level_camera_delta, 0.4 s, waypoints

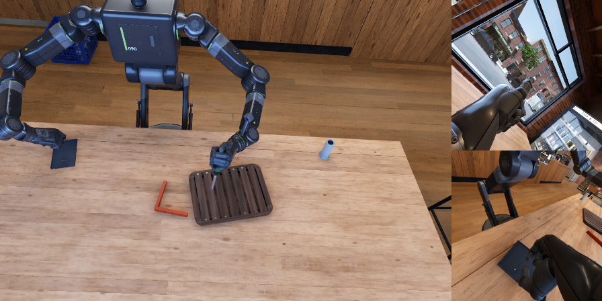R -665 1066 821, -15 97 17, 91 7 40, 3, tips 18 33 106, 18 60 108, 6 43 74, -10 40 66, -21 39 59. L -30 804 603, -95 -22 -22, -26 19 95, 0, tips 65 -95 79, 22 -33 66, 5 -30 63, -11 -27 58, -27 -39 72. Base. Camera 1881, 4 79 61, 100 -6 0

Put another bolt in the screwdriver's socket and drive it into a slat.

R500519500499499501501t500500500i500499500m500500500r500500499l500500500 L626541423511453491500t499499500i500497495m500496495r500497496l500500498 B500500500
